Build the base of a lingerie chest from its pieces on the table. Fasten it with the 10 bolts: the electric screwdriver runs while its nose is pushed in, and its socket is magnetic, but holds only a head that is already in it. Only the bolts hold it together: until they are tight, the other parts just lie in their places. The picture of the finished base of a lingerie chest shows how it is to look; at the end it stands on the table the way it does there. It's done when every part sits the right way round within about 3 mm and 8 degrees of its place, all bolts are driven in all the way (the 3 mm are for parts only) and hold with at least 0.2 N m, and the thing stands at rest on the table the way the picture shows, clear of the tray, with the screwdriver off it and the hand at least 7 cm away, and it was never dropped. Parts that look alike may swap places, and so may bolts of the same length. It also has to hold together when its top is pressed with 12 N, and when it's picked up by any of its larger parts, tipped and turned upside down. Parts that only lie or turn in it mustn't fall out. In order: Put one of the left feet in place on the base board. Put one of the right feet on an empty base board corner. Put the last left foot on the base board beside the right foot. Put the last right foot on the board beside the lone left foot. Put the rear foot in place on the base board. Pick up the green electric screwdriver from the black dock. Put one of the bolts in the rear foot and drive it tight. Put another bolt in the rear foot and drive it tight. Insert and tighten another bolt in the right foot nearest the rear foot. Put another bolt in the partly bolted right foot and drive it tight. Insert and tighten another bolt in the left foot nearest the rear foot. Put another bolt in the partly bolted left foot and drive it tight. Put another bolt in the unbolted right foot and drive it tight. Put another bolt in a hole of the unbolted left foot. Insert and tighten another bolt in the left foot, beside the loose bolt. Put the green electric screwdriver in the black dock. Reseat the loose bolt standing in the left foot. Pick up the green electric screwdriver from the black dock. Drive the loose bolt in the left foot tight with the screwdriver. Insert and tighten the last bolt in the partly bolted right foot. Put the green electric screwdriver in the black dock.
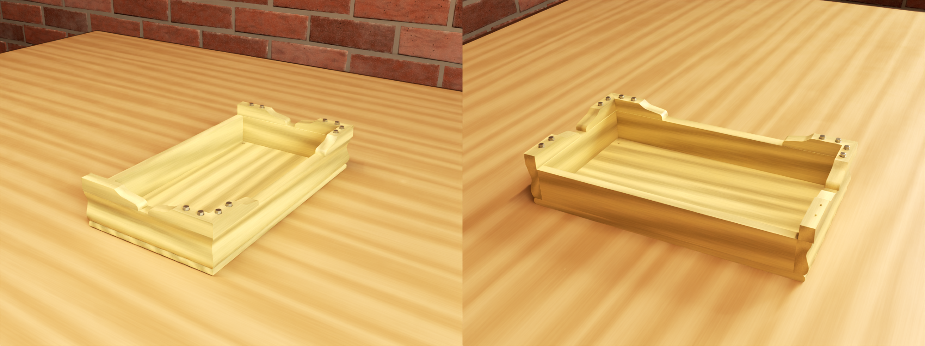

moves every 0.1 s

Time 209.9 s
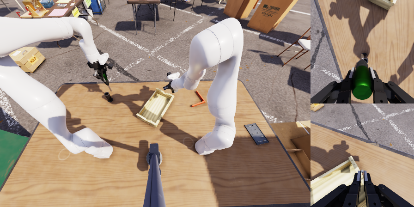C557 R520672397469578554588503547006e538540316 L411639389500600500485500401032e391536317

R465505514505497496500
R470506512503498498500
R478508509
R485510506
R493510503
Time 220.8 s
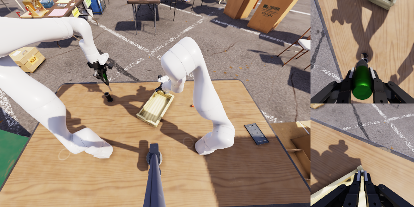C557 R508681402470577556587499549006e518552318 L411639389500600500485500401032e391536317

R500502500
hold
R500501500
R500501500
R500501500
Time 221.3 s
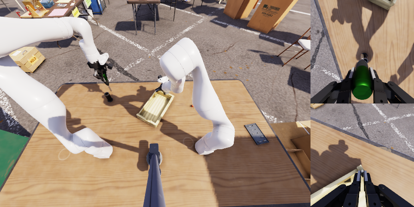C557 R508682402470577556587499549006e518553319 L411639389500600500485500401032e391536317

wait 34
R500501500
R500502500
R500502500
R500501500500500500514
R500501500500500500506
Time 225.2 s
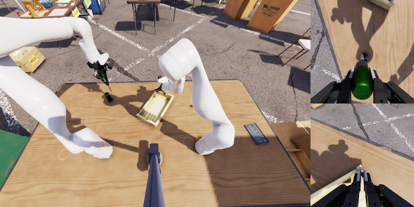C557 R508683402470577556587499549006e517554319 L411639389500600500485500401032e391536317

hold
hold
hold
hold
R500499500 L501499500
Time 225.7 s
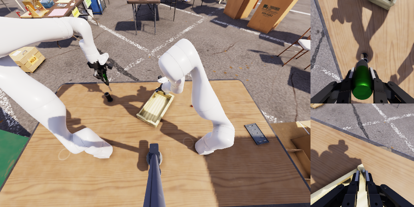C557 R508683402470577556587499549012e517554319 L411639389500600500485500401032e391536317

R500496499 L504499501
R501492498 L508499501
R502487496500499500500 L514499502
R504484495500497500500 L520498503500501500500
R505485495499489501500 L529498505500504500500
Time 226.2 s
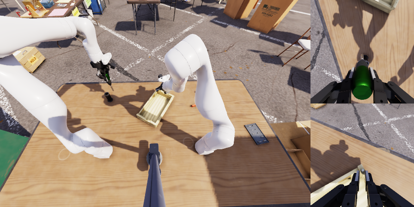C557 R509678400468577556586499550012e522549317 L416639390500600500485500401032e393536319

R507490496499482502495e542484526 L536497506500506500500
R509493498500478504500 L540498506500506500500
R510495498501475505500 L541497507500507500500
R512498499501475506500e534506543 L541499507500508500500
R512503499503476507500e535512549 L542498508501507500500
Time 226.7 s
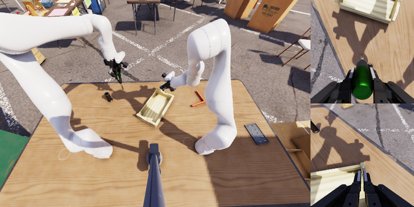C557 R513674399448574542565502576005e541546333 L434638393500600499474499403032e399539328

R511506499504477508500 L543498507500507500500
R509508500505478508500 L547497507500508500500
R507510500505480508500 L551497508500509499500
R504514499504486507500 L553498508500510500500
R502516500503492505500 L552498508500510500500
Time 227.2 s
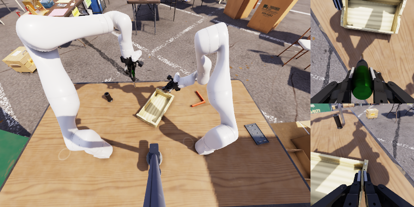C557 R517678399427564524532500595005e552557355 L459637397500600500460500408032e411544340

R500514500 L554498508500509500500
R501510501500499501500 L553497509501509500500
R500506500 L553498508500509499500
R500505499 L551500508500509499500
R500504500 L547504507500508500500
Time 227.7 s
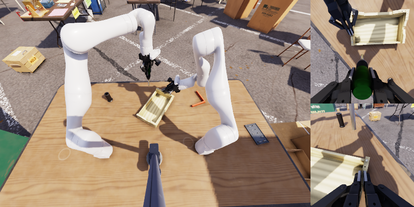C557 R518683398424561522527500596005e553563361 L489637402500600499444499417032e430555351

R500504500 L542507506501507500500
R500504500 L533510505501504500500
R500503500 L525512504501502500500
R500504500 L516515503500501500500
R500503500 L509514502500501499500
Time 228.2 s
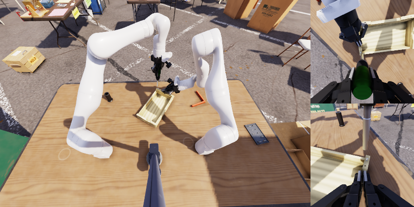C557 R517685398424561521527500596005e553564362 L506643404499600499438499421032e444564356

R500503500 L503512502
R501503500 L500509501
L499507500
L499504500
L500502500
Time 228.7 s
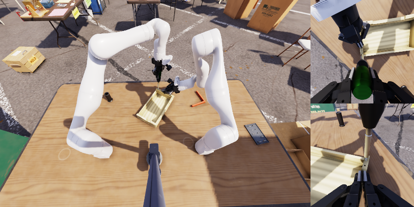C557 R517685399424561522527500596004e553565363 L506648404500600499438500422032e444565357

L500501500
hold
L500500500
hold
hold
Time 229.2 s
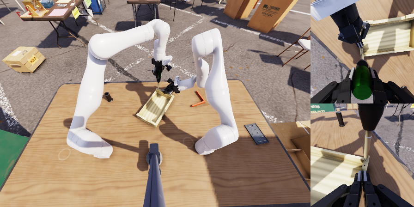C557 R517685399424561522527500596004e553565363 L506648404500600499438500422032e444565357

hold
hold
hold
hold
hold
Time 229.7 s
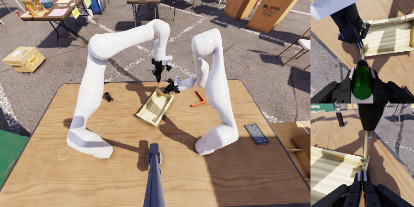C557 R517685399424561522527500596004e553565363 L506648404500600499438500422032e444565357

hold
hold
hold
hold
hold
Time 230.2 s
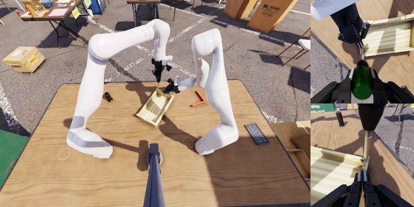C557 R517685399424561522527500596004e553565363 L506648404500600499438500422032e444565357

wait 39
L500500500
L500502500
L500503501
L500503501
L500502501
L500501500
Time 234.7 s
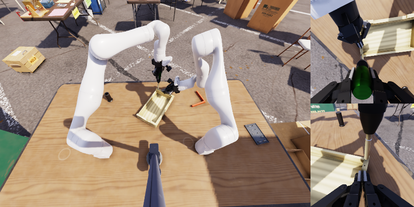C557 R518685399424561522527500596004e553565363 L506650405500600499438500422032e444566358

L500502500
L500502500
L500503500
L500504500
L499505500
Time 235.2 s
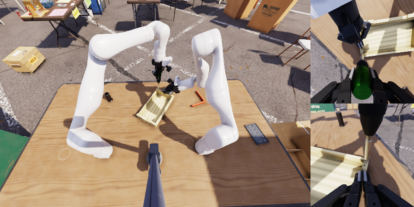C557 R518685399424561522527500596004e553565363 L507650405500600499438500422032e444566358

L499506500e497503504
L499507499
L500507499
L501507499
L501507500
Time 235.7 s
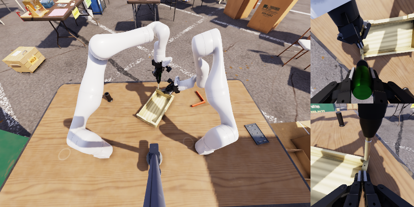C557 R517685399424561522527500596004e553565363 L507651405501600499438500422032e443566359

L500508501
L500507503
L501507501
L499507501
L498507500
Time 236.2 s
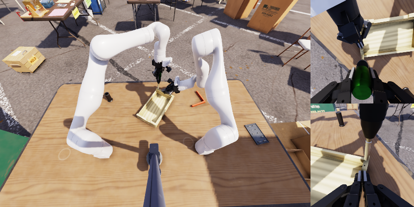C557 R518685399424561522527500596003e553565363 L507652405500600499438499422032e444567359

hold
L499506499
hold
L500506499
hold
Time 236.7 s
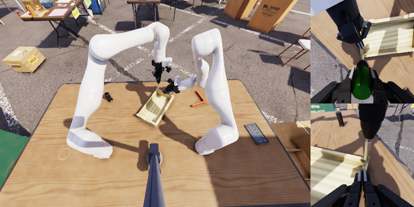C557 R518685399424561522527500596003e553565363 L507652405501600499438500422032e443567359

hold
L500506500
hold
hold
L500506499
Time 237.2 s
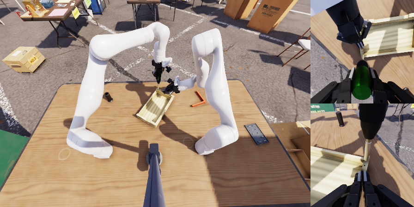C557 R518685399424561522527500596003e553565363 L507652405500600499438500422032e443567359

hold
hold
L500506500
hold
hold
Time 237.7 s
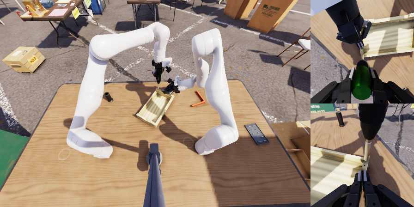C557 R518685399424561522527500596003e553565363 L507652405500600499438500422032e443567359

L500506499
hold
L500506499
hold
hold
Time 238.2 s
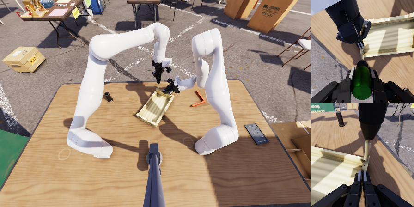C557 R518685399424561522527500596003e553565363 L507652405500600500438500422032e443567359

L500506500
hold
hold
L500507499
hold
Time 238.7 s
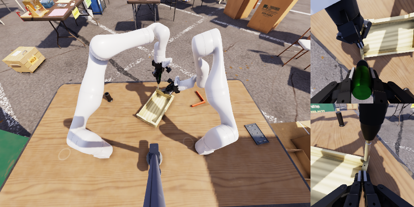C557 R518685399424561522527500596003e553565363 L507652405500600499438500422032e443567359

hold
hold
hold
L500507500
hold
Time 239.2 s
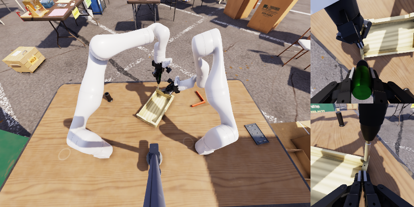C557 R518685399424561522527500596003e553565363 L507653405500600499438500422032e443567359

hold
hold
hold
hold
hold
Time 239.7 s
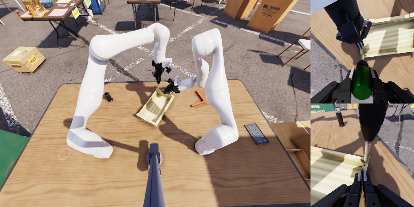C557 R518685399424561522527500596003e553565363 L507653405500600499438500422032e443567359

hold
hold
L500507499
hold
hold
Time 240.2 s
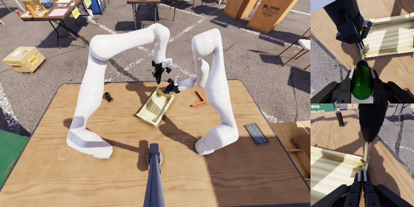C557 R518685399424561522527500596003e553565363 L507653405500600500438500422032e443567359

hold
hold
hold
hold
R500504500 L500507500
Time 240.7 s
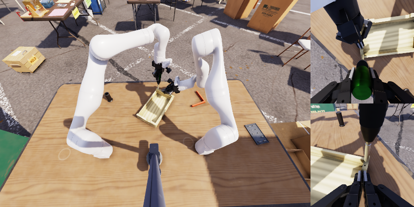C557 R518685398424561522527500596005e553565363 L507653405500600499438500421032e443567359

hold
hold
hold
hold
hold
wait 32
